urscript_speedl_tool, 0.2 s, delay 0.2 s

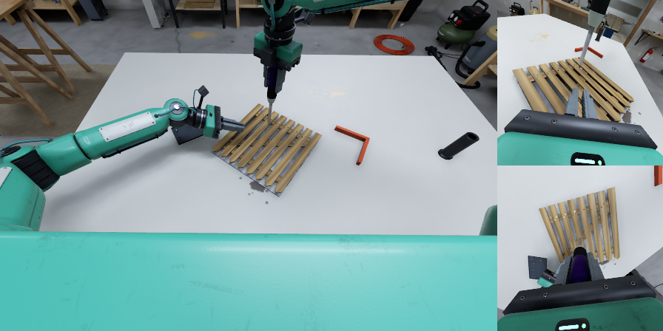R 70 357 485, 1 100 -1, 76 -1 -65, 29. L -29 509 464, 93 37 8, 13 -11 -99, 8. Base. Camera 609, 0 86 52, 100 0 0

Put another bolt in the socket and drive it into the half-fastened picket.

speedl(in_tool([0.131, -0.022, 0.075, 0.01, 0.01, 0.00]), a=5) # right
rq_move(255) # right
speedl(in_tool([-0.095, -0.090, -0.091, 0.31, -0.75, -0.91]), a=5) # left
rq_move(234) # left
set_base([0.000, 0.000, 0.00])
